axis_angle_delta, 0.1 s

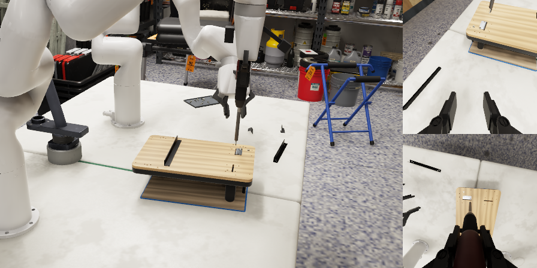R 519 24 321, -1 0 -100, 17 -99 -1, 33. L 469 264 132, 26 -59 -76, -91 -42 1, 45. Camera 670 -1010 610, -22 89 -40, 96 26 5

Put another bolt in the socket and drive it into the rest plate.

right position: 0.7 0.0 -1.2; rotation: 0.00 0.00 1.00 5.0; gripper: 0.0
left position: 1.0 4.4 -1.3; rotation: 0.61 0.34 0.71 16.2
